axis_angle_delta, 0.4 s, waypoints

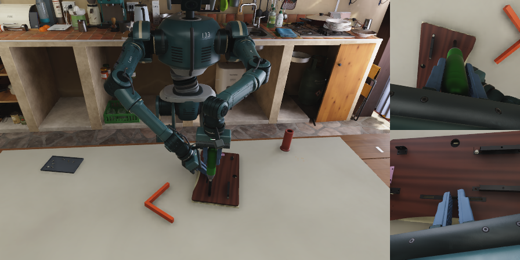R 466 40 791, 0 65 -76, 100 0 0, 12. L 583 32 952, 0 1 -100, -21 -98 0, 33. Base. Camera 1277 -111 1543, -83 10 -55, 10 99 2

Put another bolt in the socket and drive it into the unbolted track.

right position: 0.0 0.0 0.0; rotation: 0.62 -0.78 -0.09 0.8
left position: -0.2 0.2 -0.1; rotation: -0.02 -0.96 -0.26 0.3; gripper: 0.0
base: 0.0 0.0 0.0
